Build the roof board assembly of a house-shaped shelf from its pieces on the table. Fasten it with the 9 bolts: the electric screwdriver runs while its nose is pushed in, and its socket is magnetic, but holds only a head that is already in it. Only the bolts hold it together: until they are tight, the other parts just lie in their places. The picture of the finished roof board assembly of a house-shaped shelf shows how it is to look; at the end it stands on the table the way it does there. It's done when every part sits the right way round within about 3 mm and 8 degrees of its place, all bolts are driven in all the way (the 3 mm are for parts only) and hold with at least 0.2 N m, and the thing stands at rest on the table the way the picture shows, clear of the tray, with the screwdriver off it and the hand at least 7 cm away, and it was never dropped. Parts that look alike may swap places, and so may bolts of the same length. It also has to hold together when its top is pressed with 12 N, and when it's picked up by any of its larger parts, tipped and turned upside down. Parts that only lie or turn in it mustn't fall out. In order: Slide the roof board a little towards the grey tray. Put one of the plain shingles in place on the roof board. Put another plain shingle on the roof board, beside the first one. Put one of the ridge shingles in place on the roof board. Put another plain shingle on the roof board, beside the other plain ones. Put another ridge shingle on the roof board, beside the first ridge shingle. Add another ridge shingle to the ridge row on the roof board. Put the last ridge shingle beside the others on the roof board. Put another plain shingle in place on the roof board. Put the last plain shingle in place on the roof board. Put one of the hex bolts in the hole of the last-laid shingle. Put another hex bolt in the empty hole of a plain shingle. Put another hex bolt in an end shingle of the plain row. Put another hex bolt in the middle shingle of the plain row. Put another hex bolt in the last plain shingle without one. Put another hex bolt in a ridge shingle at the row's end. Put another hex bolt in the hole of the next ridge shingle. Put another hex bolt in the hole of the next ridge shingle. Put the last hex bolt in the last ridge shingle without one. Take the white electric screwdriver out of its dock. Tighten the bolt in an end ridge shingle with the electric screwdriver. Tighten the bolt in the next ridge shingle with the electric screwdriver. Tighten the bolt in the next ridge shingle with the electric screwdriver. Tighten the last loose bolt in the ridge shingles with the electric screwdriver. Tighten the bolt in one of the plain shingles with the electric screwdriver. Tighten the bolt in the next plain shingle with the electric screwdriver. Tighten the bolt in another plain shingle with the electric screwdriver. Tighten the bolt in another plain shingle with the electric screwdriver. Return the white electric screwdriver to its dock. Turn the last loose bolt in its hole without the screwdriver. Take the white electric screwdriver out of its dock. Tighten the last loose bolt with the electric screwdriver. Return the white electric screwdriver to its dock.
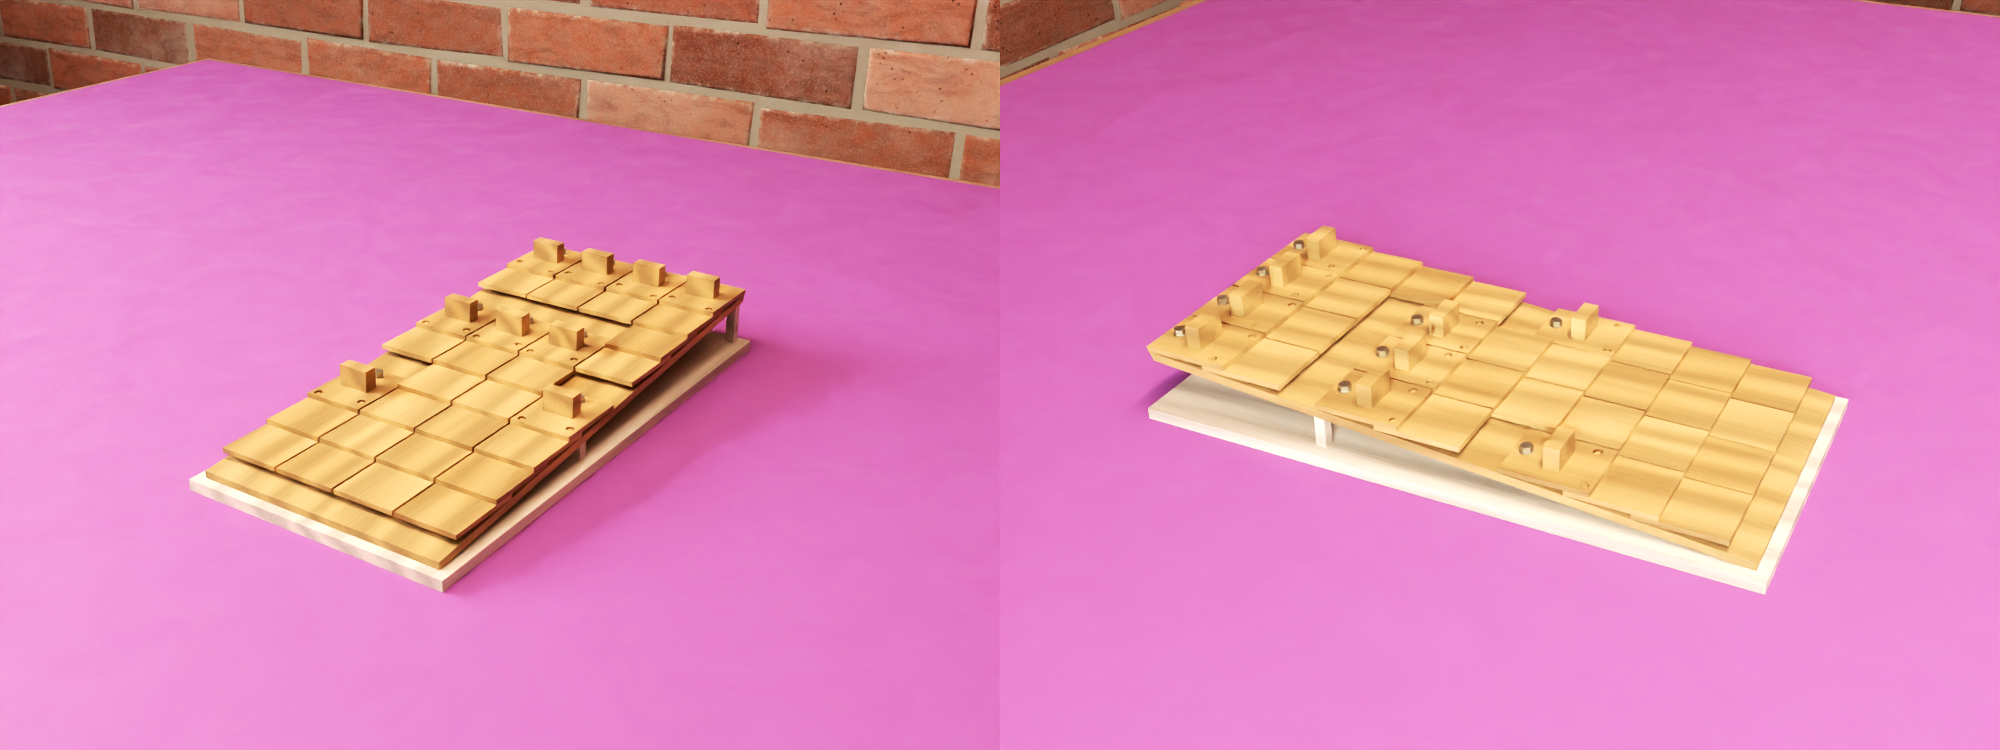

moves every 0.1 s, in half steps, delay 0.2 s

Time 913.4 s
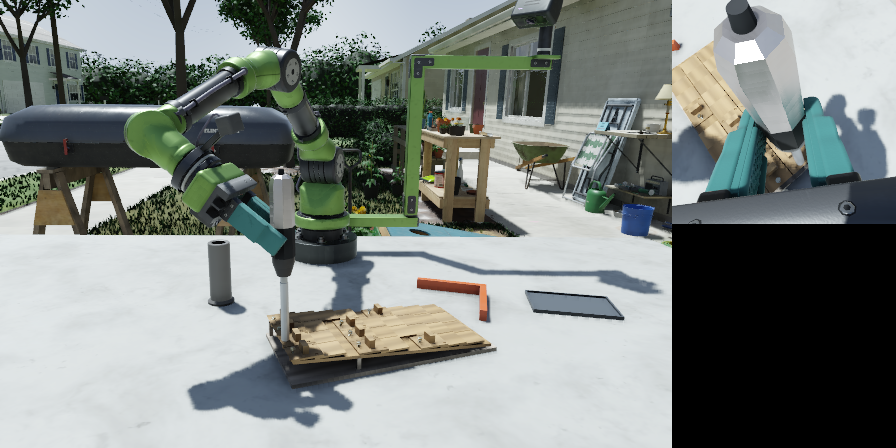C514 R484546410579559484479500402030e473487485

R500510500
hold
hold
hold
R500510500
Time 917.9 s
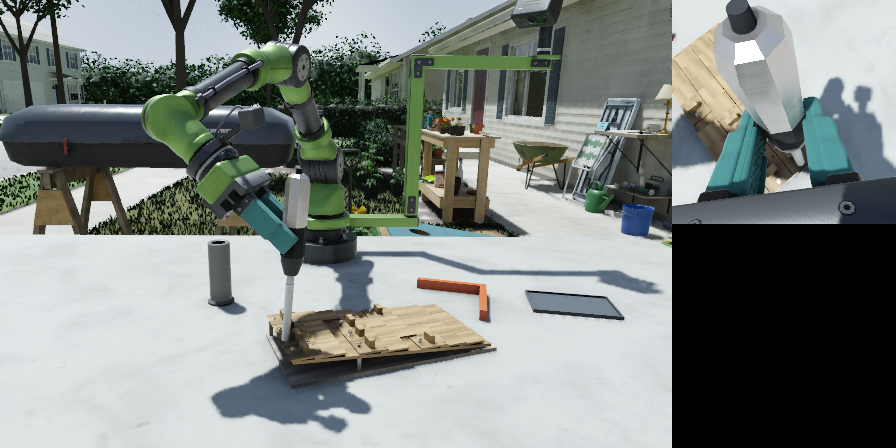C514 R489545409571569486480500402030e478484486

R535508495504500527500
R527508496504500521500
R517504495503500513500
R508498499
R503490500
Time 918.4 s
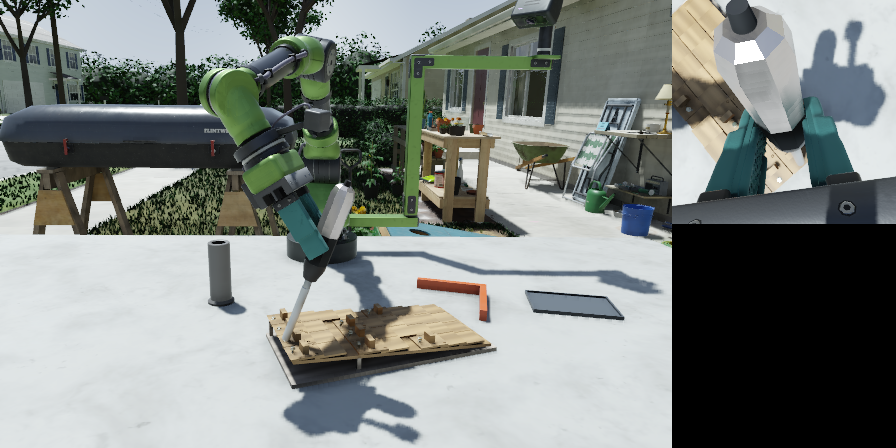C514 R498547408551585489480500402030e490482487

R502480501
R495468496498500493500
R482460488495500478500
R469460478492500462500
R463470472491500454500
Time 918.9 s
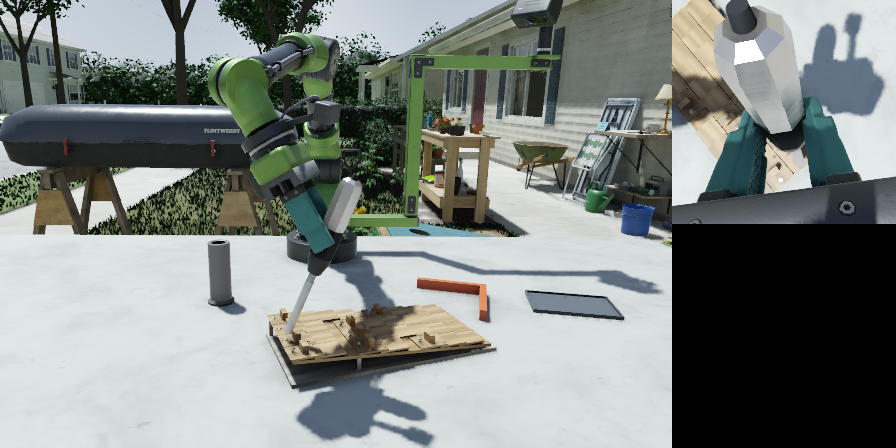C514 R498544407551585489480500402030e490481487

R465486474491500457500
R475502483494500469500
R488508490495500483500
R495506496
hold
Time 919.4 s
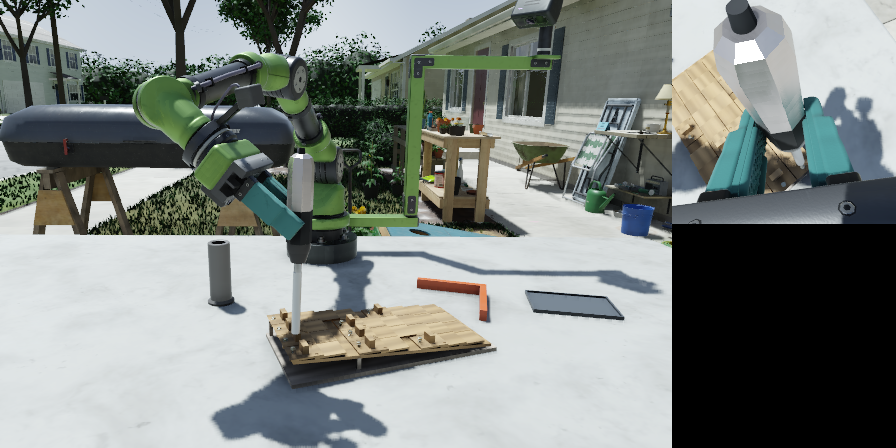C514 R490538401577562484480500402030e475491481

hold
hold
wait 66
R502500501
R502504510495500503500
R503510518488500508500
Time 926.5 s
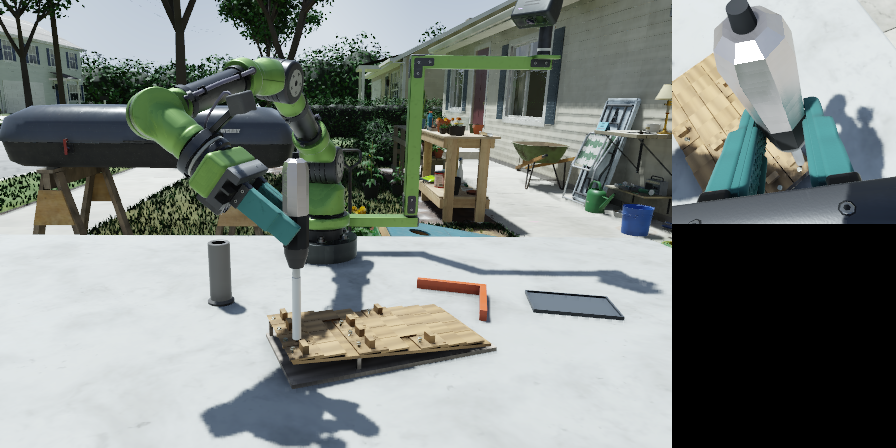C514 R490539401578560484480500402030e474492481

R504514524487502510500
R505512522490500510500
R504508514493500505500
hold
R500500500500500500500
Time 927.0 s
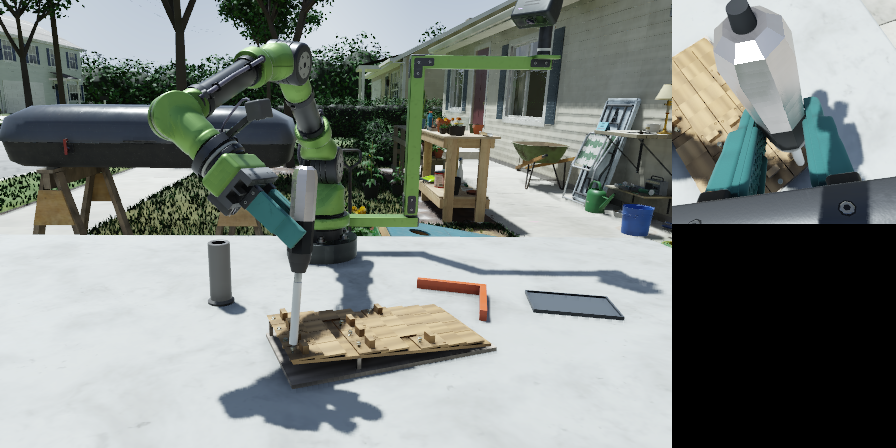C514 R491542406573564478480489403030e477484487

hold
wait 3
R498500499
hold
R498502499
R500504500
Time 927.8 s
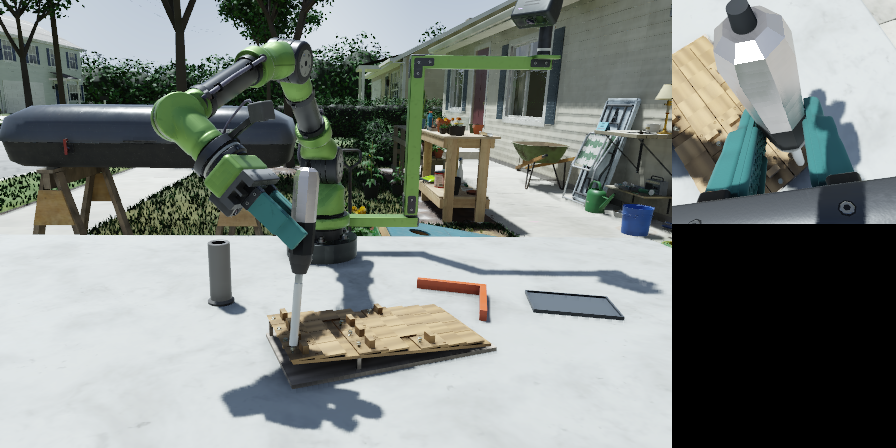C514 R491543406573564477480489403030e478483487

R500506500
R498506499
R498506499
R499508502
R499510502
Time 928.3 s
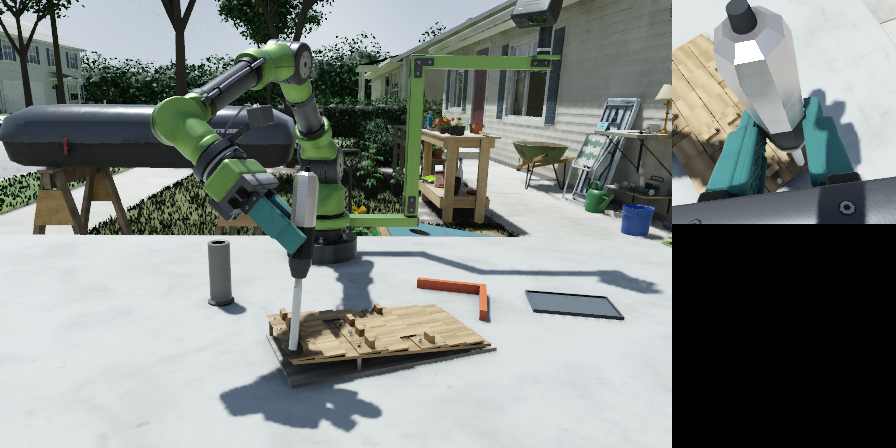C514 R491544405573564477479489403030e478484487

hold
R495508496503500500500
R492508491507500495500
R487508487509500492500
R489508486511500493500
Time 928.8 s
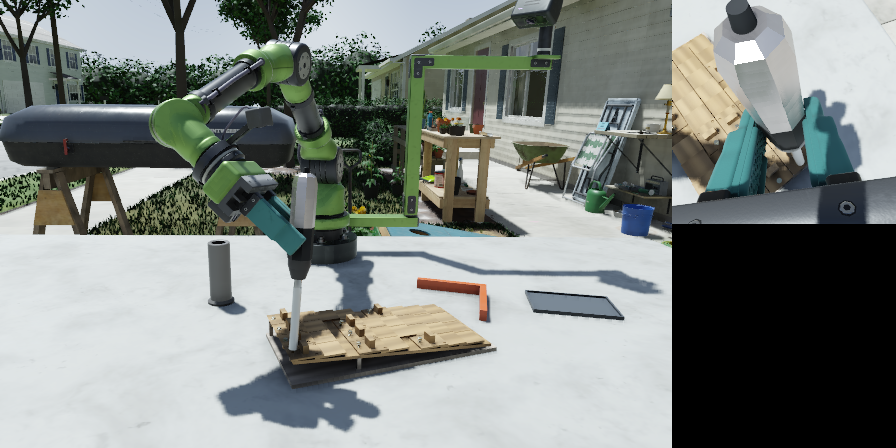C514 R491545405574564478480490403030e477484486

R490508487509500495500
R493510489507500495500
R494512492
hold
hold
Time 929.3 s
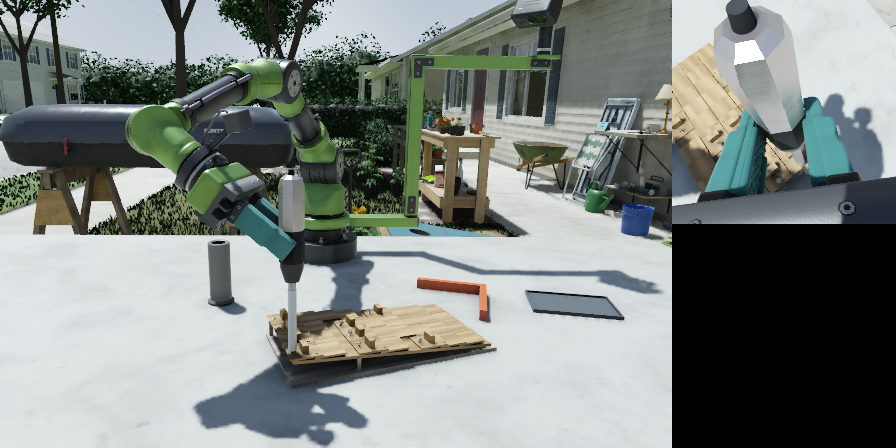C514 R488545402578560483480499402030e473492481

R500510497499500502500
hold
hold
hold
hold
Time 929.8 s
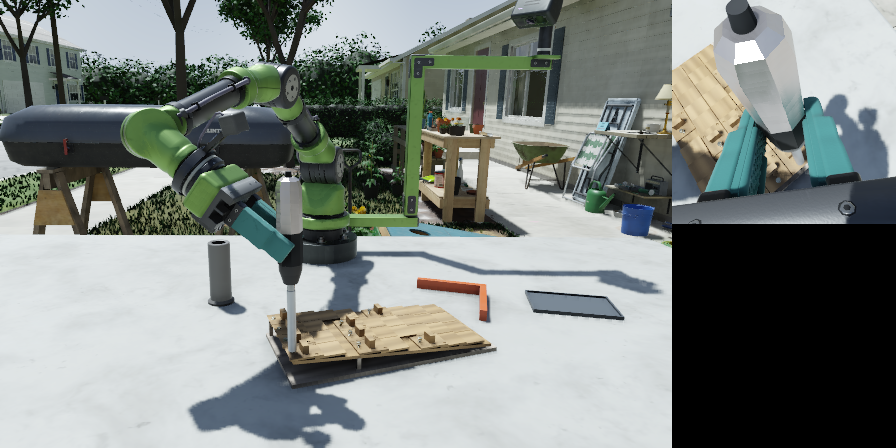C514 R488545401579560484480501402030e473494480

R500510500
hold
R500512500
R500512500
hold
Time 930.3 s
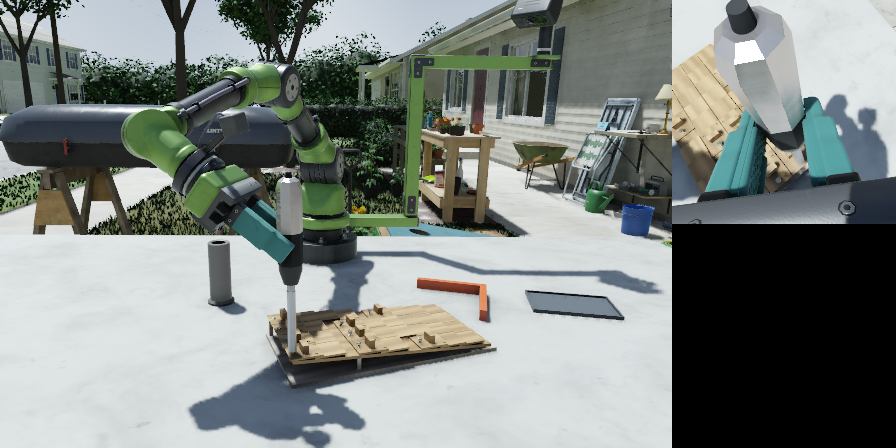C514 R488545402579560484480501402030e473493480

hold
hold
hold
hold
hold
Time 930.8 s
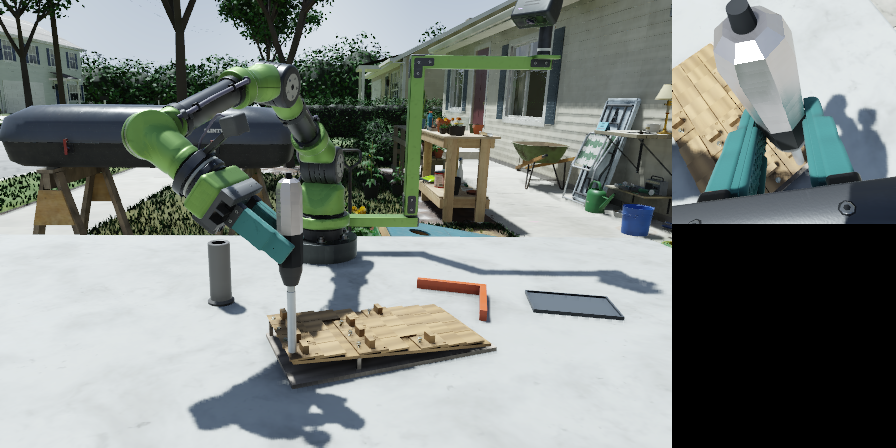C514 R488545402579560484480500402030e473493480

hold
hold
R497512500
hold
hold
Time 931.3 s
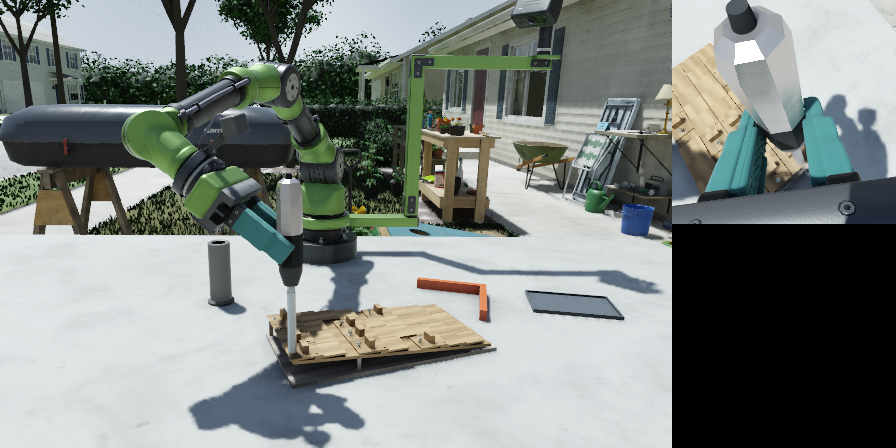C514 R488546402579560484480500402030e473493480

hold
hold
hold
R500512500
hold
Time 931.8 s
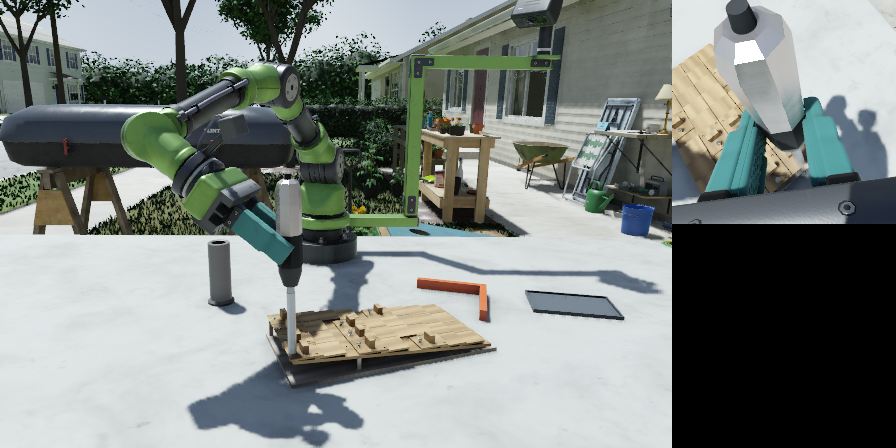C514 R488546402579559484480500402030e472493480

hold
hold
hold
hold
hold
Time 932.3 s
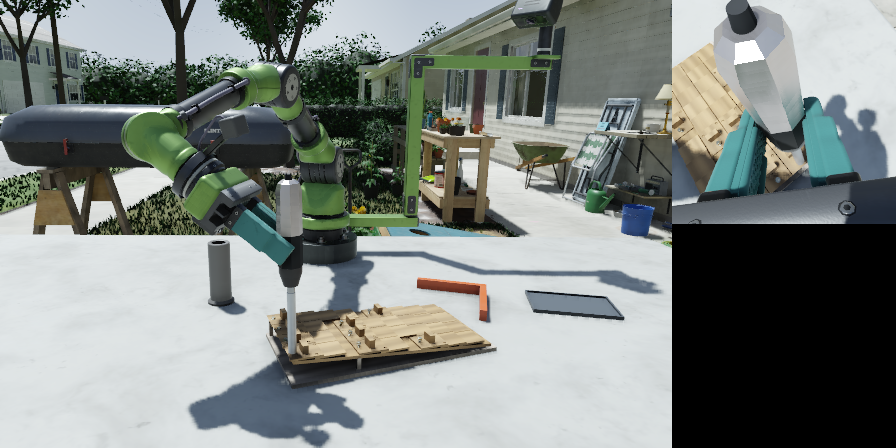C514 R488546402579559484480500402030e472493480

hold
hold
hold
hold
hold
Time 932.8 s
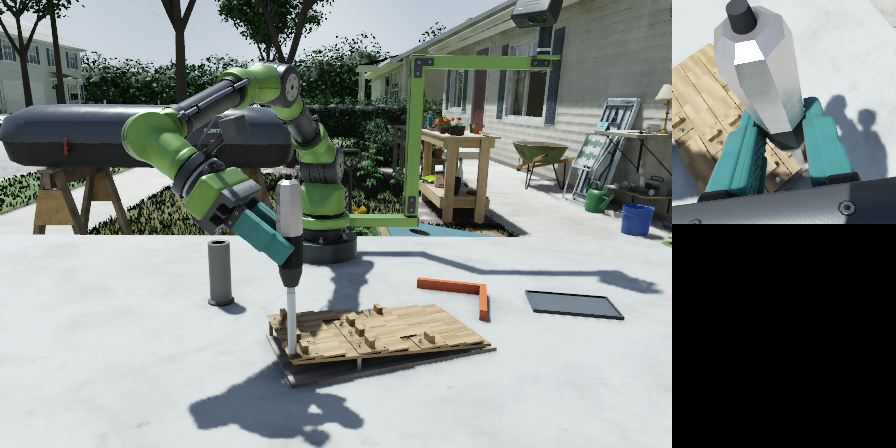C514 R488546402579559484480500402030e473493480

hold
hold
hold
hold
hold
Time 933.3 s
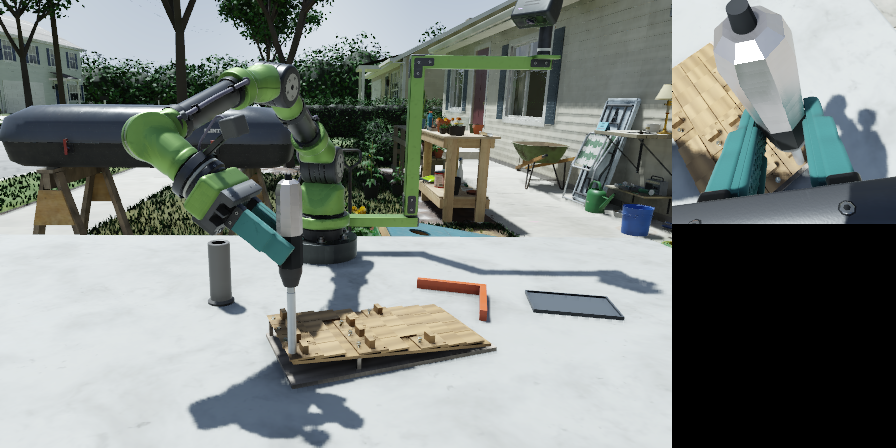C514 R488546402579559484480500402030e473493480

hold
hold
hold
hold
hold
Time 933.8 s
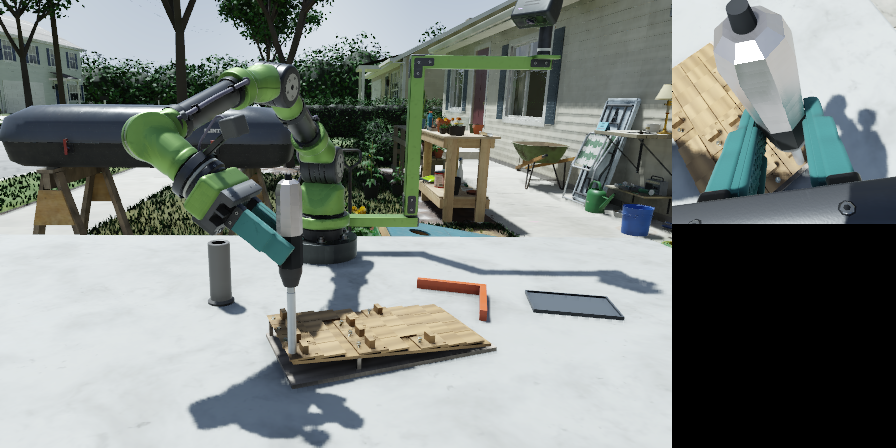C514 R488546402579559484480500402030e473493480

hold
hold
hold
hold
hold
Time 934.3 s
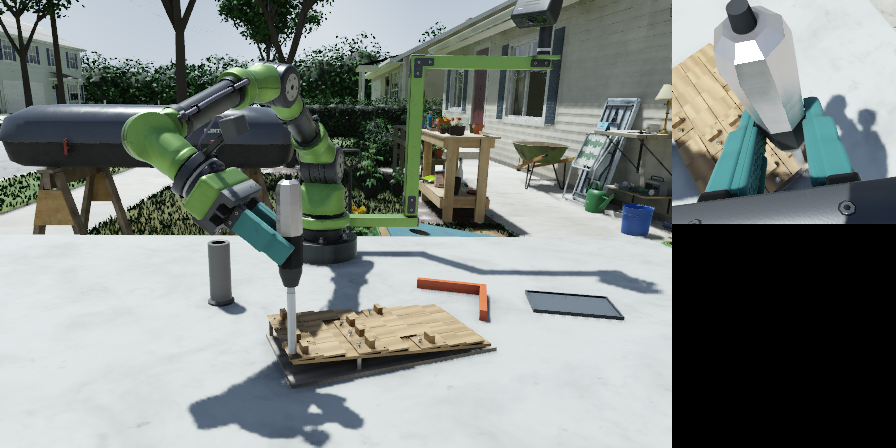C514 R488546402579559484480500402030e473493480

hold
hold
hold
hold
hold
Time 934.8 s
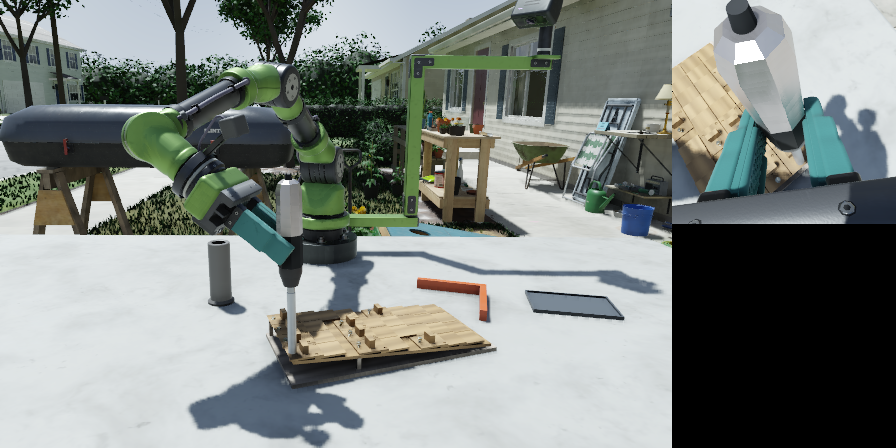C514 R488546402579559484480500402030e473493480

hold
hold
hold
hold
hold
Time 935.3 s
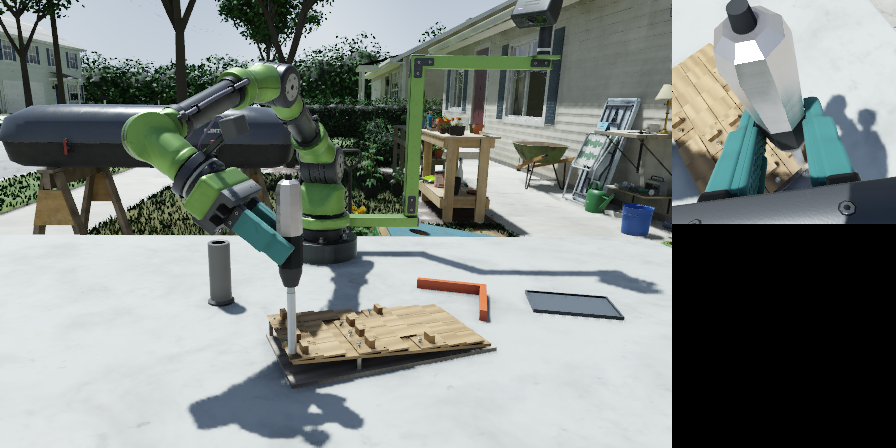C514 R488546402579559484480500402030e473493480

hold
hold
hold
hold
hold
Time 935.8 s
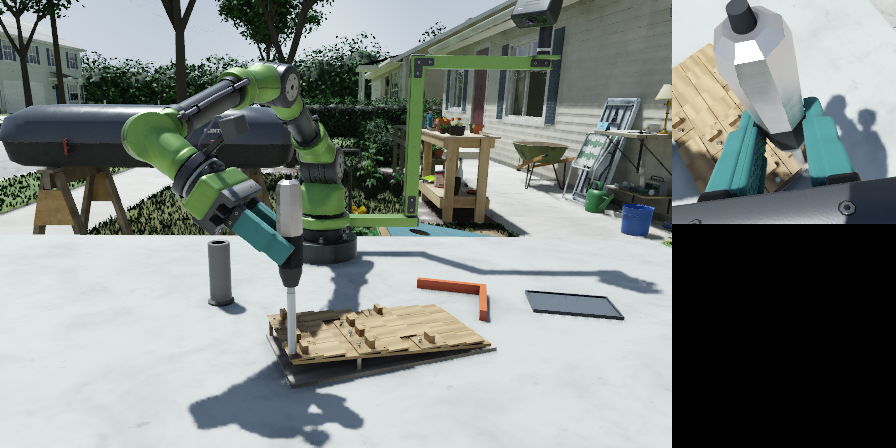C514 R488546402579559484480500402030e473493480

hold
hold
hold
hold
hold
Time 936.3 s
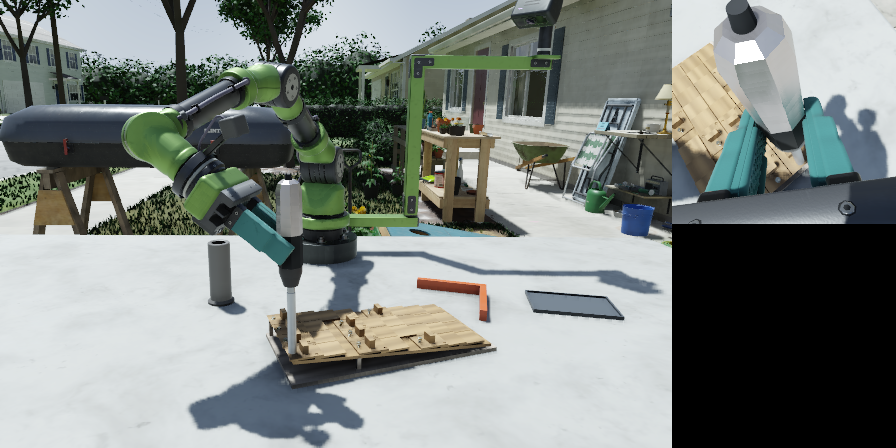C514 R488546402579559484480500402030e473493480

hold
R501506498500502503500
R507498498501502506500
R515496497501500511500
R526500493504500521500
R536504491506500528500
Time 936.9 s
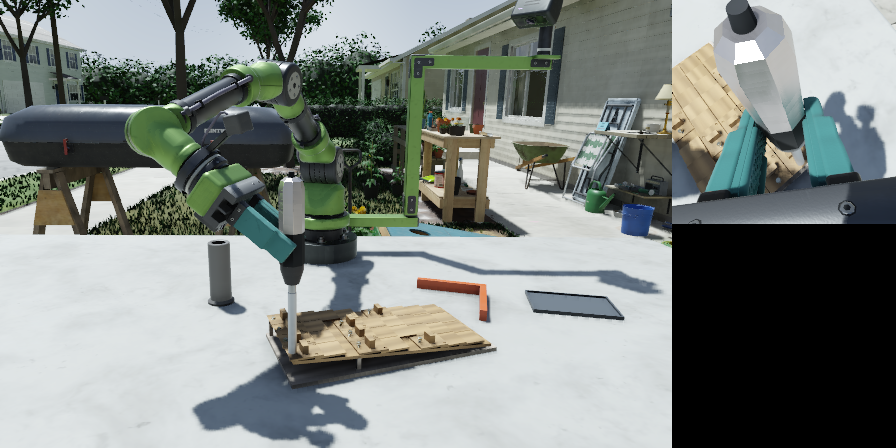C514 R489545401577562484479500402030e473493480

R537506489504500529500
R536508491504500529500
R536510491504500529500
R530508491502500523500
R519504495501500514500
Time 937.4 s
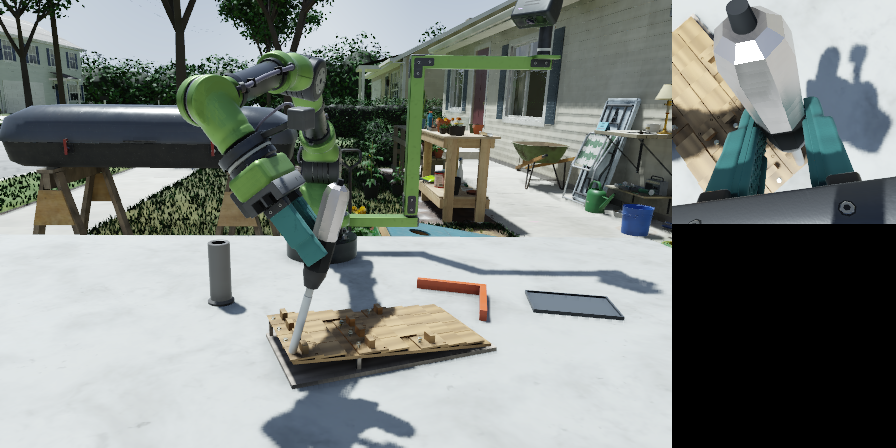C514 R498546399558581488479501402030e485490480

R511500496499500507500
R504494498
R502480501
R501462506497498495500
R513458516495500483500
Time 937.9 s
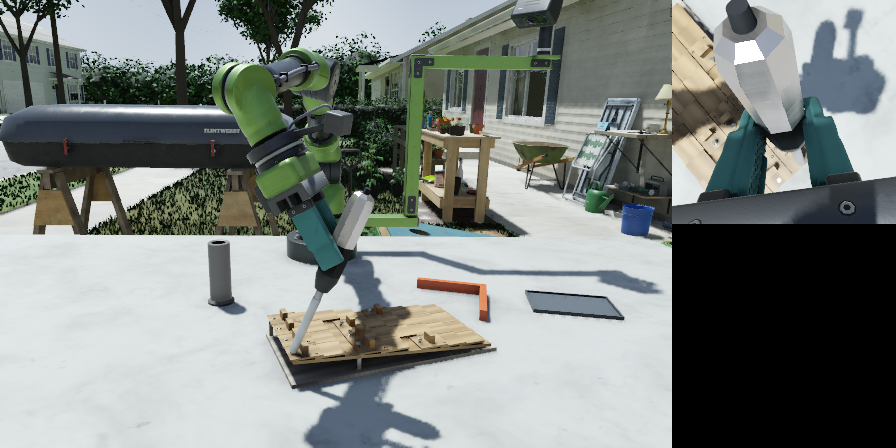C514 R502547398549587490479500402030e491490480

R531468528494500467500
R541480538491500457500
R540488540491500457500
R530498532494500467500e492482519
R516512521496498479500
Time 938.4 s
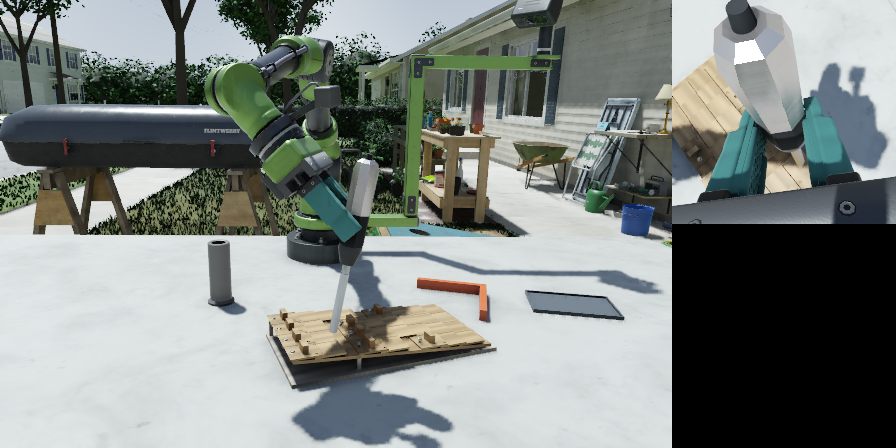C514 R508539405569571485479499402030e488482486

R505514509499498489500
R500508503
R502500501500500500500
hold
hold
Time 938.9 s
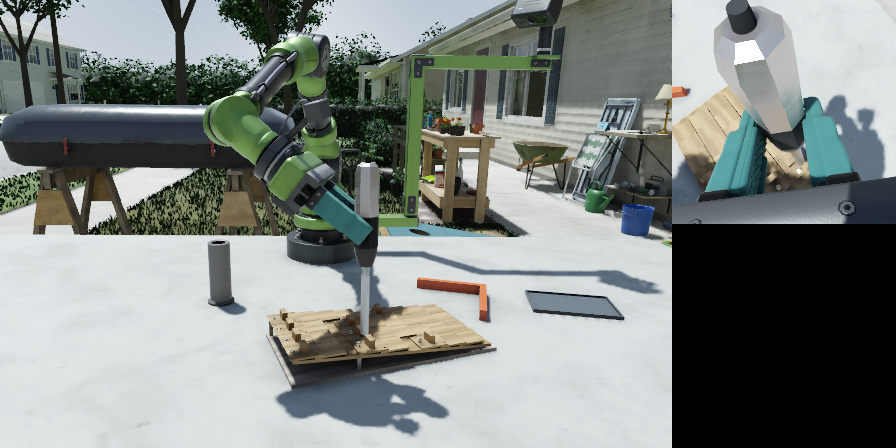C514 R512541409578560484480500402030e486480489

hold
hold
hold
hold
hold
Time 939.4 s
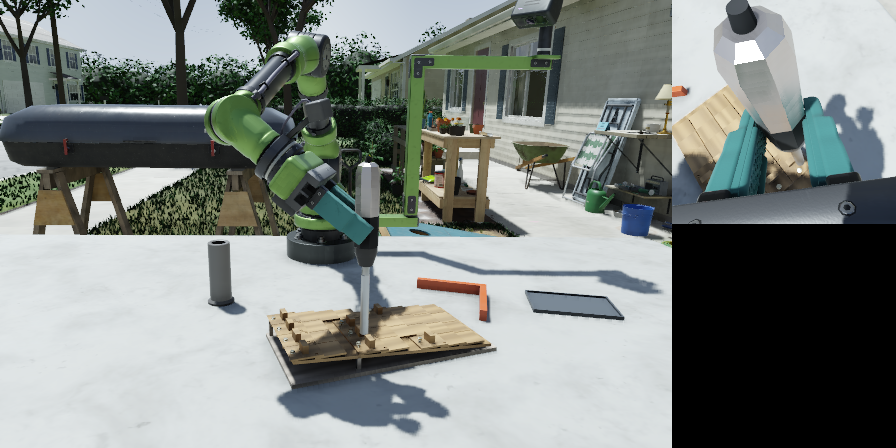C514 R512541409578560484480500402030e487480489

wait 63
R495504506495500496500
R489510517488500496500
R484512526484500495500
R483510527482500493500
R488510521488498493500
R495506509495498496500
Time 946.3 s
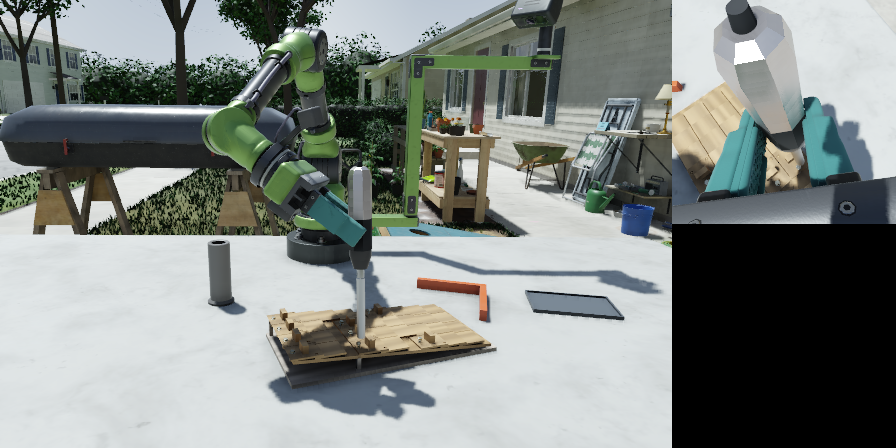C514 R509544413580556478479491403030e485478491

R499504502
hold
hold
hold
hold
hold
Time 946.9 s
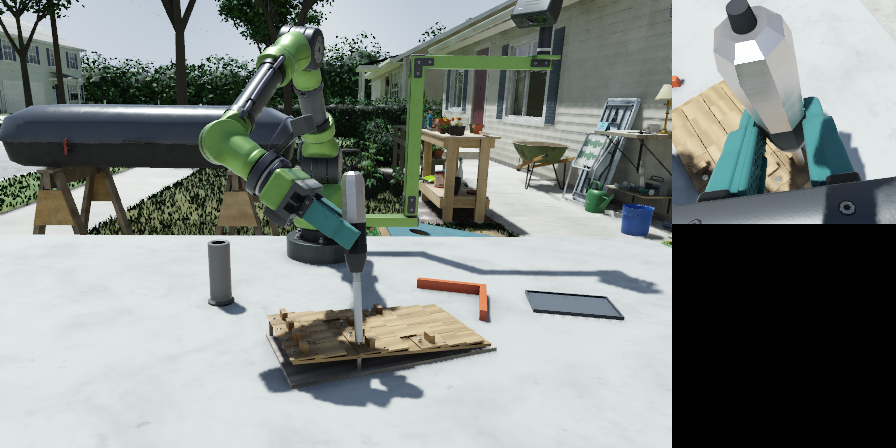C514 R508545415581553477480488403030e483477493

R499498502
R497500503
R497502503
R499504502
R500506500
R500508500
R499512502
R499514502
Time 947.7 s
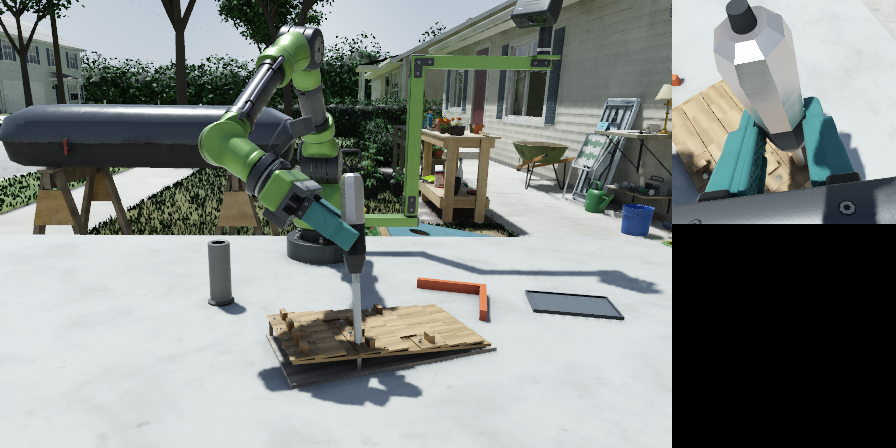C514 R508546415582553476480488403030e483477493

R499514502
hold
R503512497507500504500
R507512488512500507500
R508510484516500508500
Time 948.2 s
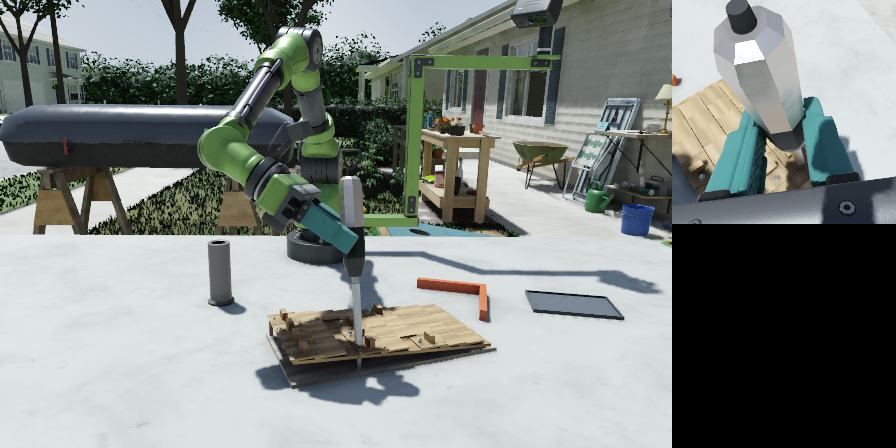C514 R508547415582552476480487403030e483477492

R508510484516502508500
R509512486515502507500
R506514489511500506500
R502512494
hold
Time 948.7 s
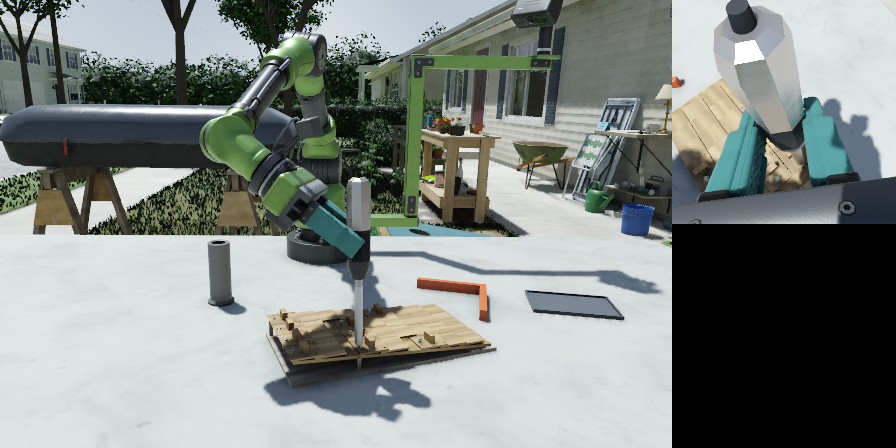C514 R509546411579558481479497402030e485480489

R500512500
hold
hold
hold
hold
